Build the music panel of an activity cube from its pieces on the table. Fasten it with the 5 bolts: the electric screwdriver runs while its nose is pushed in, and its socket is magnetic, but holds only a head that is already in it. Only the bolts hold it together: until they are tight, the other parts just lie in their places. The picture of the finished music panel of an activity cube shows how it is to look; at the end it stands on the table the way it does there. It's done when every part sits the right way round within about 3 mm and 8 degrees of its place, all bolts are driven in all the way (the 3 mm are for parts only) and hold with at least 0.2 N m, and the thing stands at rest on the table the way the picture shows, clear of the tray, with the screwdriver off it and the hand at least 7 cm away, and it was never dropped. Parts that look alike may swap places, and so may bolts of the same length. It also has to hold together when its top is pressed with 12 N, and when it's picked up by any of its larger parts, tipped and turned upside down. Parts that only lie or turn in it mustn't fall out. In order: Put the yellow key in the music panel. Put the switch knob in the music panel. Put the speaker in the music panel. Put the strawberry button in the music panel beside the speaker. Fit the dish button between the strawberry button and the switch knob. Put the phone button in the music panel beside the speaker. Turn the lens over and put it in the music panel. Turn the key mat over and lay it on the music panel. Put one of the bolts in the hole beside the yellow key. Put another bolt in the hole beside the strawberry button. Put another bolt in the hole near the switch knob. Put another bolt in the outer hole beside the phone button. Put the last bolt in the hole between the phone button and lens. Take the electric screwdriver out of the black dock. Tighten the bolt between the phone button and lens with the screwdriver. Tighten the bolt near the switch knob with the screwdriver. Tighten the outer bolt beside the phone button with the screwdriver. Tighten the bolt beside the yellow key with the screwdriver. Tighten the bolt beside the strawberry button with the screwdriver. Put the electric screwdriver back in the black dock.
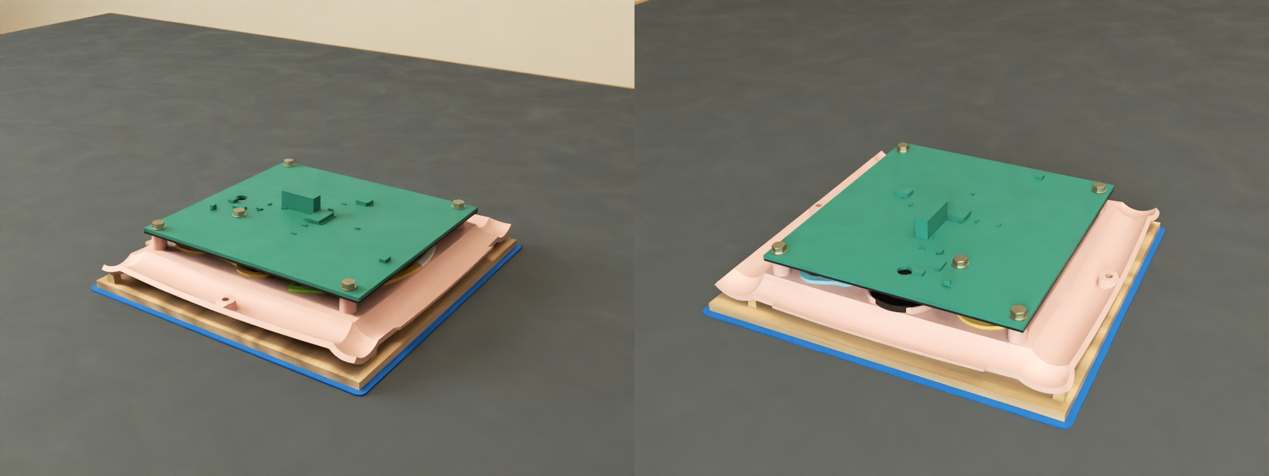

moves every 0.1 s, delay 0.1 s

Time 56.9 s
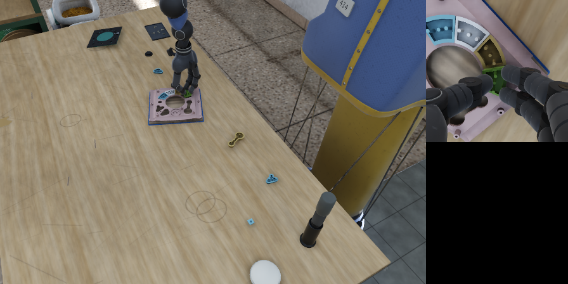C548 R473719519500600500568500573008t500484677i515514679m485514679e482581614

hold
R501498500e501498501
hold
hold
hold
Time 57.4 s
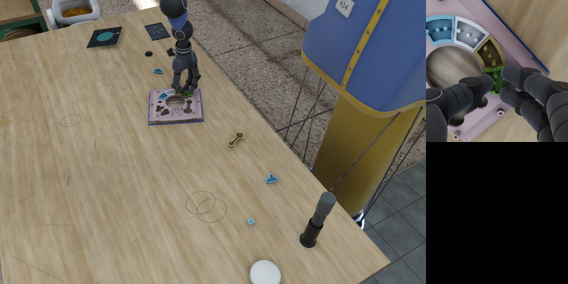C548 R473719519500600500568500573008t500484677i515514679m485514679e482582614

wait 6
R501499499
hold
R502500499
R502499500
R502499501
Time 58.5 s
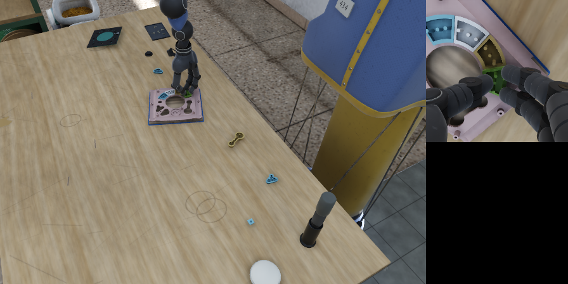C548 R473719519500600500568500573008t500484677i515514679m485514679e482582613

hold
R501499501
hold
R500500500
R499500500500500500500
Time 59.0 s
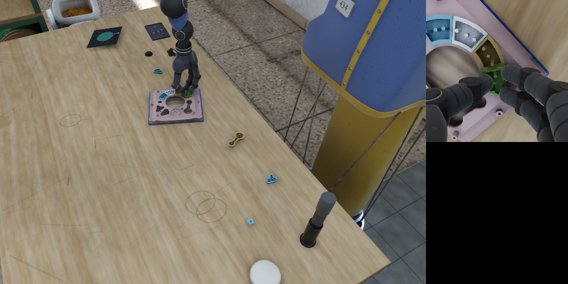C548 R473719520500600500568500573008t500484677i515514679m485514679e482582614

hold
R499500499
hold
hold
R500499499
